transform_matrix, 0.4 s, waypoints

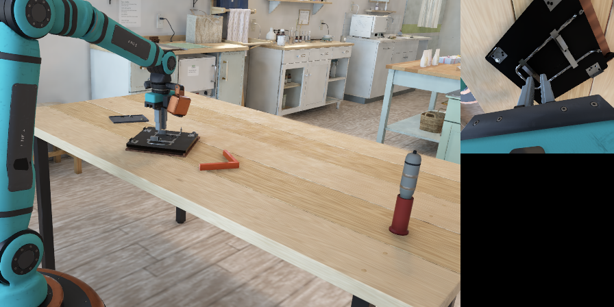R 668 125 839, 1 -2 -100, 99 10 0, 14. Base. Camera -366 -1097 1297, 72 62 -32, 67 -74 7
matrix: -0.104 0.995 0.006 0.668 0.994 0.104 -0.021 0.125 -0.022 0.004 -1.000 0.839; gripper: 0.014
base: 0.000 0.000 0.000

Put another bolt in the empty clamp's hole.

matrix: -0.164 0.985 0.049 0.727 0.946 0.171 -0.276 0.274 -0.281 0.001 -0.960 0.846
